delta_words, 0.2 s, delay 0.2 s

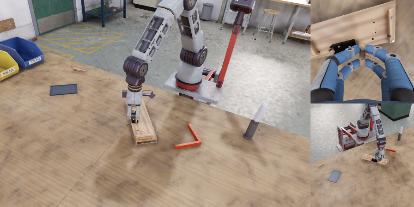R -40 675 805, 0 100 0, 4 0 -100, 6, tips 19 -10 146, 18 12 146, -18 11 146, -18 -11 146. Base. Camera 764, 5 59 80, 100 -9 0

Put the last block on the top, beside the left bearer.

R right 41 down 11 near 30 ccw 10 close 6t500504498i500493497m500493497r500507497 B500500500
